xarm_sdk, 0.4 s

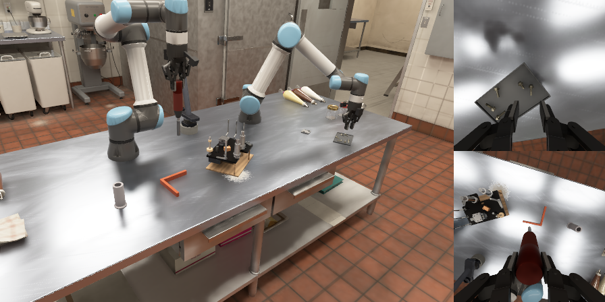R 414 -307 432, -3 0 -100, 26 -97 -1, 37. L 572 732 75, -1 -1 -100, 21 98 -1, 34. Camera 1461 -911 775, -68 56 -46, 62 79 4
right.set_servo_cartesian([414.3, -306.7, 431.5, -179.5, 1.7, 15.0])
right.set_gripper_position(364)
left.set_servo_cartesian([571.6, 731.6, 75.2, -179.2, -0.3, 167.9])
left.set_gripper_position(338)

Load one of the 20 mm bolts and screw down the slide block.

right.set_servo_cartesian([414.2, -306.8, 432.8, -179.8, 1.6, 15.0])
right.set_gripper_position(4)
left.set_servo_cartesian([571.8, 735.1, 73.2, -179.9, -0.2, 167.9])
